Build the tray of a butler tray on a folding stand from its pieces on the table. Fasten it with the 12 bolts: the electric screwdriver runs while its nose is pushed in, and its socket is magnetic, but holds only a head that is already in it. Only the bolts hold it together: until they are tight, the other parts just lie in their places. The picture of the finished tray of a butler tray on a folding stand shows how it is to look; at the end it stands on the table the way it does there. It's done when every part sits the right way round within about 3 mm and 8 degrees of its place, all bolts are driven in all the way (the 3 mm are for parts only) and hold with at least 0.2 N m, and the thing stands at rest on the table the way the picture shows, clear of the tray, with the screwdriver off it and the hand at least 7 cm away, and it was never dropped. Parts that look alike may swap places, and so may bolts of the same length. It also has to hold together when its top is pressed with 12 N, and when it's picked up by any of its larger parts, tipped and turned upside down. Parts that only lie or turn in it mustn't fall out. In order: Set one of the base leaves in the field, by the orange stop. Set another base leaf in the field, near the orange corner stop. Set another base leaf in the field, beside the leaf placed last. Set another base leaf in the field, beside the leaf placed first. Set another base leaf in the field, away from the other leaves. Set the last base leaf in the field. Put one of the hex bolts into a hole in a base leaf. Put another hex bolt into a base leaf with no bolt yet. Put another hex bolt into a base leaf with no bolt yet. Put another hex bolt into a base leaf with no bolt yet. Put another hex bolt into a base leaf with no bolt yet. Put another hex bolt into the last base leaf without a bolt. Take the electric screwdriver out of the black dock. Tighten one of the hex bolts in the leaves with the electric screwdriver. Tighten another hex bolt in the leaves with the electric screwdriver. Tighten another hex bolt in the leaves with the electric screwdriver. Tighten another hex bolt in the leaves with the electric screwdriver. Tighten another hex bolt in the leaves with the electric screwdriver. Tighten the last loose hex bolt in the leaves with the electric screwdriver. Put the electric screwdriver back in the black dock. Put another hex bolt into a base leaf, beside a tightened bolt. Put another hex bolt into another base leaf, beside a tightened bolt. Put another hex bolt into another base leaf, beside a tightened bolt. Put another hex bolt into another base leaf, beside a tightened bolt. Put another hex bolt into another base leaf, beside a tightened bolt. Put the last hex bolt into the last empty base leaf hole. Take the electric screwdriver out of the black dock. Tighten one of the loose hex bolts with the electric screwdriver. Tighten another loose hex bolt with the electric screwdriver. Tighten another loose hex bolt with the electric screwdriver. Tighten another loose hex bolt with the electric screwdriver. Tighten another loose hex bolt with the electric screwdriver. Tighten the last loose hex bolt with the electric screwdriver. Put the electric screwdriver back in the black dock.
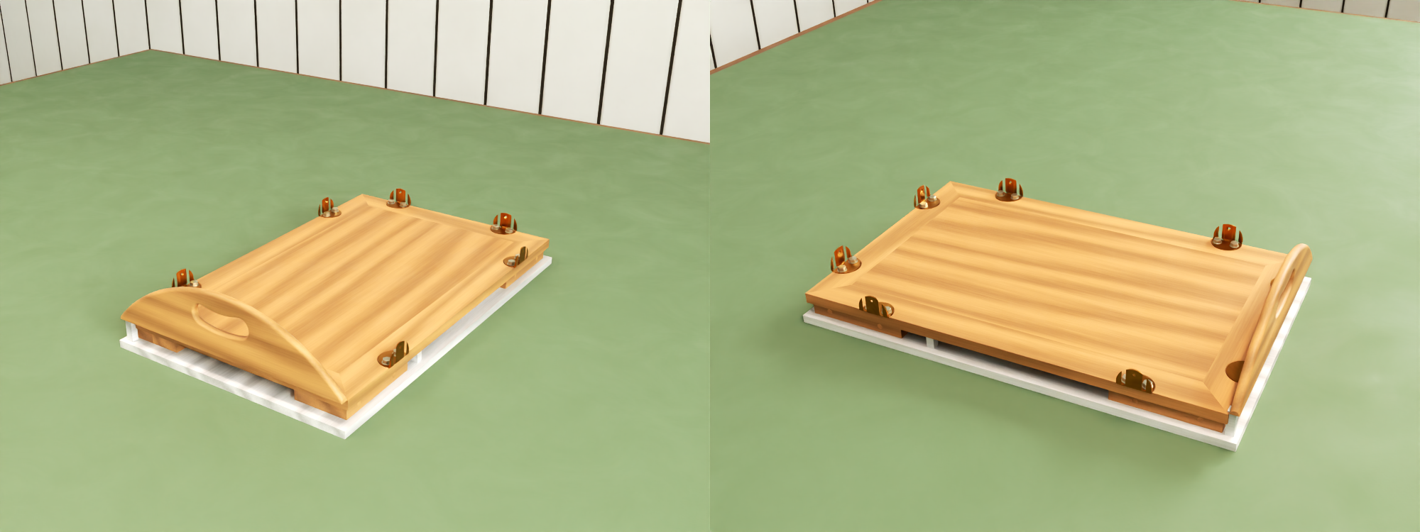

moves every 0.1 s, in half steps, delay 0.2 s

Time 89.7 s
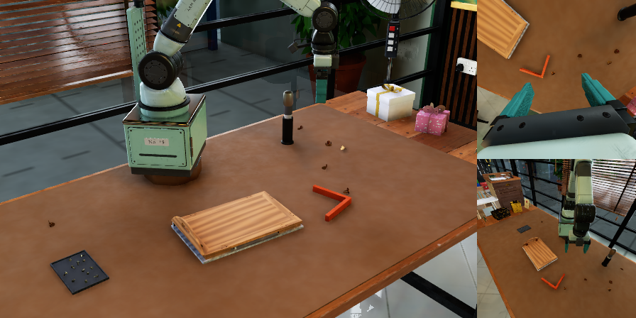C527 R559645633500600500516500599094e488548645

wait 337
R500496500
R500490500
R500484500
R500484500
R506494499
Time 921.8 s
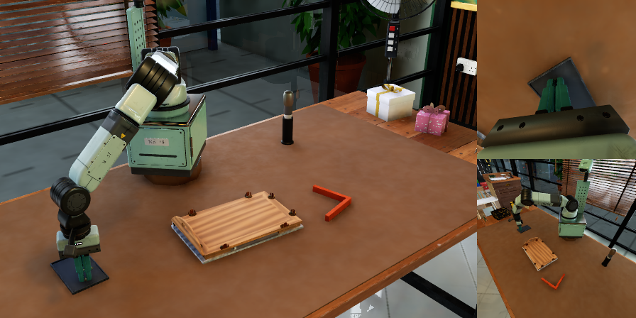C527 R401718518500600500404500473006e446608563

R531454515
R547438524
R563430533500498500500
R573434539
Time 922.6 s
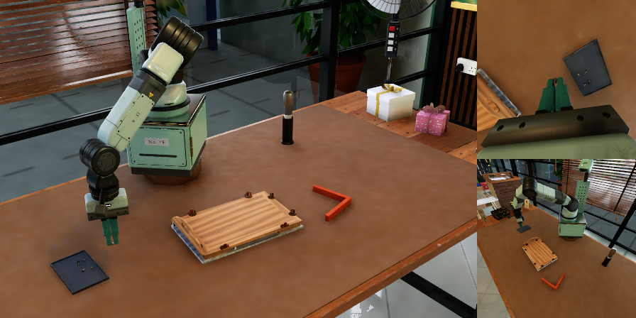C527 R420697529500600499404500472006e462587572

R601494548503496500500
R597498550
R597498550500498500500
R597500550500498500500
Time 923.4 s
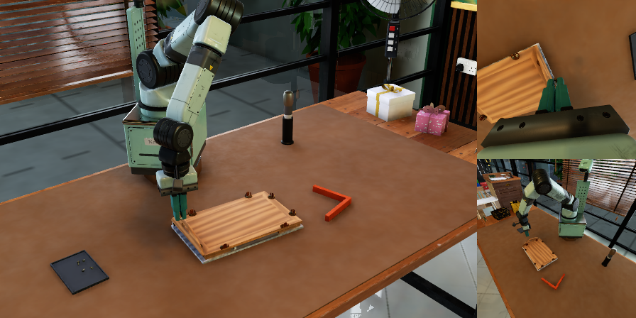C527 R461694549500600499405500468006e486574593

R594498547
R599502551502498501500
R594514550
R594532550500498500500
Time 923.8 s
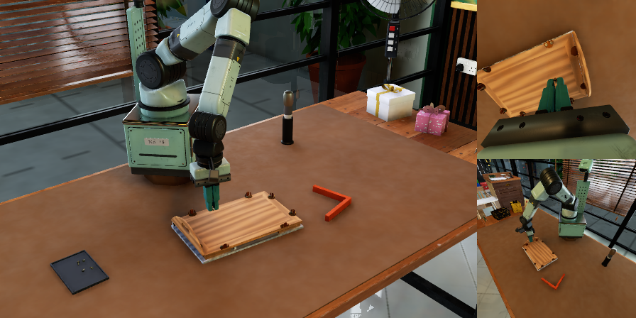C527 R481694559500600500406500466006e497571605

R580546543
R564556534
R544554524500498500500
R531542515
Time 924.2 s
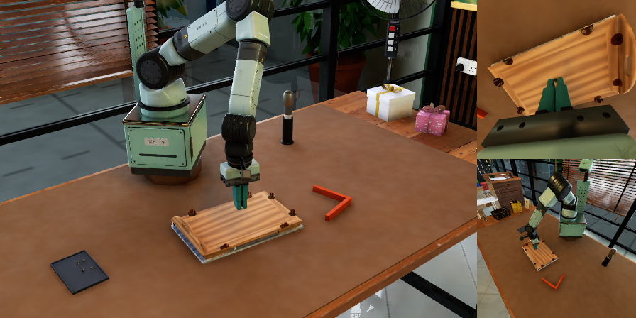C527 R499702569500600500406500465006e506575615

R521532508
R509524501
R503520500
R500514500
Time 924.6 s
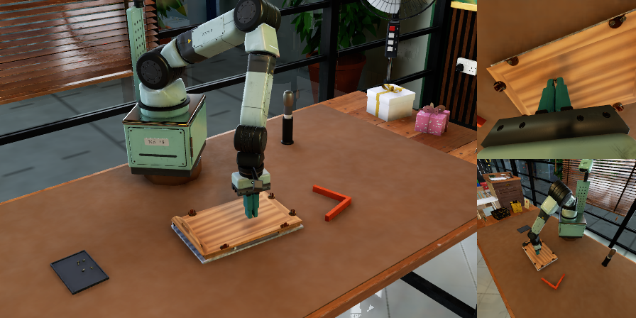C527 R505710572499600500407499465006e511582616

R498510499
R498506499
R500504500
R500504500
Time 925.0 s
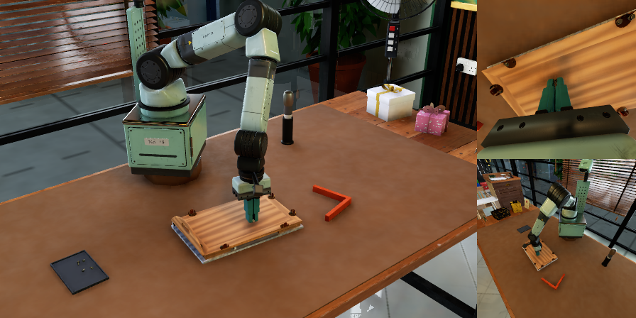C527 R505713572500600500407500464006e512585614

R500504500
hold
hold
R502500501
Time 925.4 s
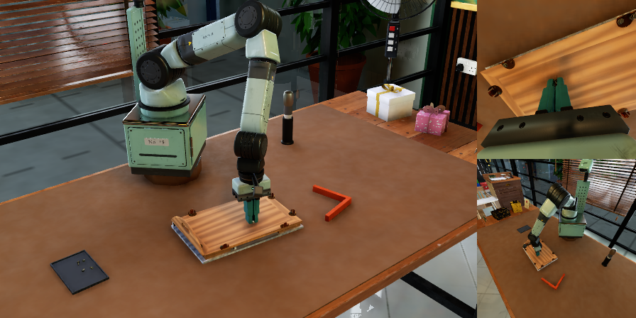C527 R505714572500600500406500465006e512585613

hold
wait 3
R500502500
hold
R500504500
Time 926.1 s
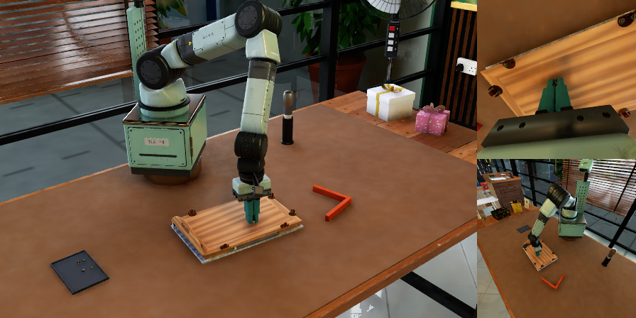C527 R505714572500600500407500465006e512585614

hold
R500504500
hold
hold
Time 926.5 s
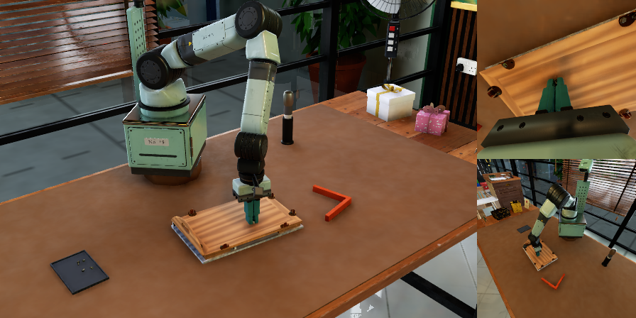C527 R505714572500600500406500465006e512586613

hold
hold
hold
hold
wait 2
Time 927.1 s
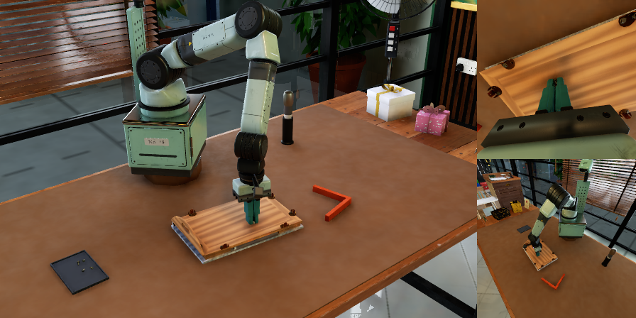C527 R505714572500600500406500465006e512586613

hold
hold
hold
R497500500500500500505
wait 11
R500498500
R500496500
R500490500
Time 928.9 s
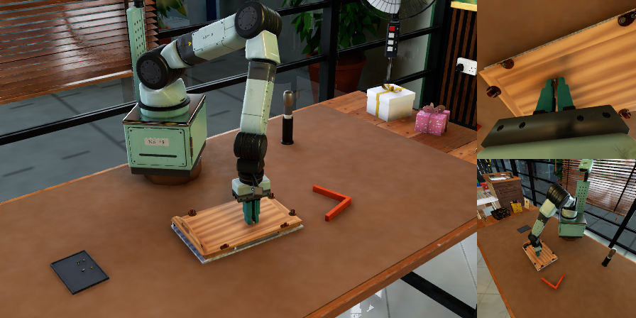C527 R505714572500600500406500465011e512585613

R500484500
R502482501504500501500
R502482501512500504500
R500482500520500507500
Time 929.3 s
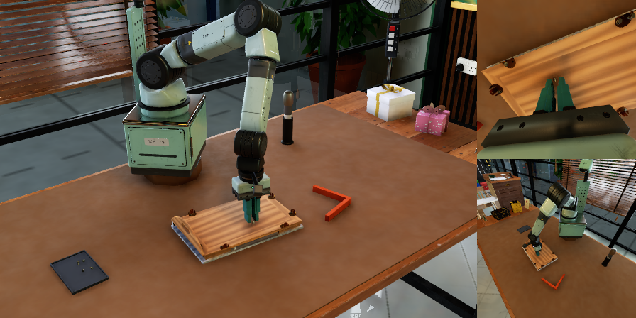C527 R505712572500600500407500464011e512584614

R500484500525500510500
R500486500531500512500
R500486500532500513500
R497486500532500513500
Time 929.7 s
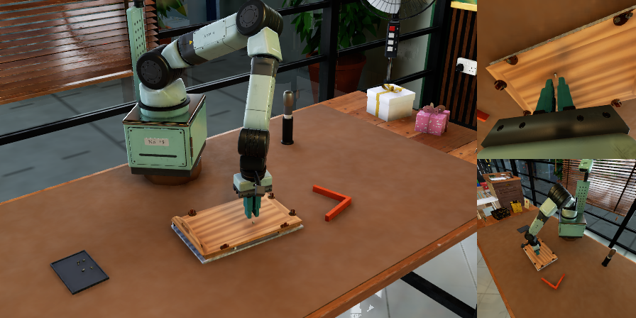C527 R505708572494599515407500464011e514588614

R499488502535500513500
R499488502535500513500
R500490503535500513500
R500490503535500513500
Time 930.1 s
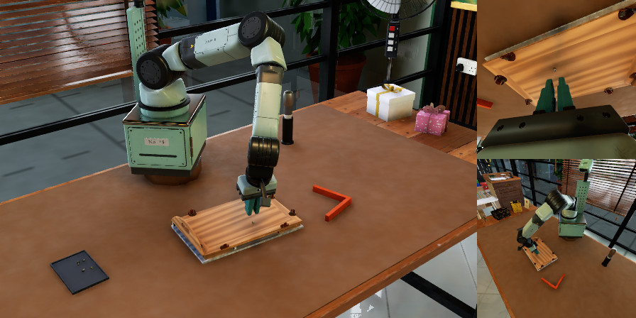C527 R505705572485591539407500464011e513596607

R499488502535500513500
R498488503535500513500
R499486504532500513500
R498486503531500512500
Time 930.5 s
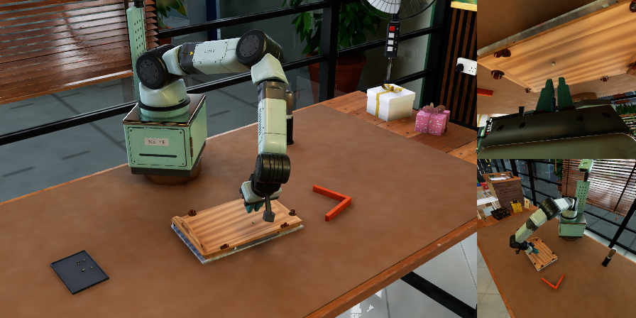C527 R505703572478579557407500464011e512604601

R499486502529500511500
R499490502523502509500
R500494503518502506500
R499502502510500503500
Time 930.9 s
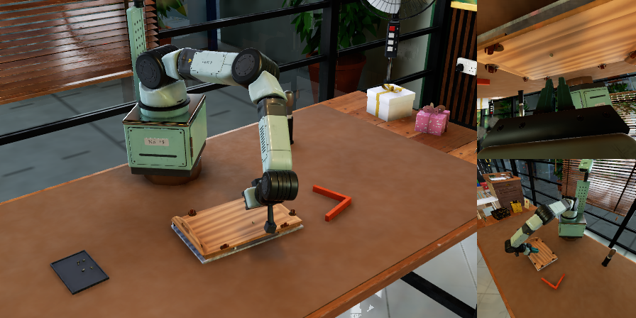C527 R505700573471562573407499464011e509614594

R499510502
R500508500
R501504498
hold
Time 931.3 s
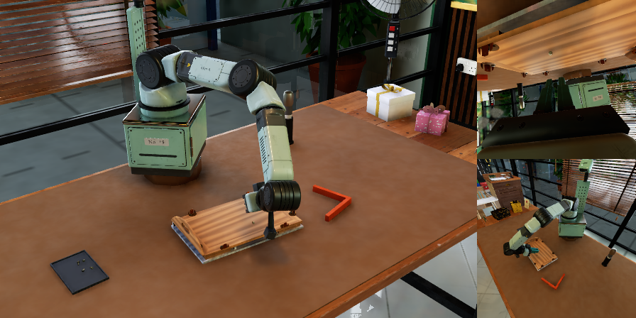C527 R505700573470554578407500464011e507619591

hold
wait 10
R500504500
R501508498
R501512496
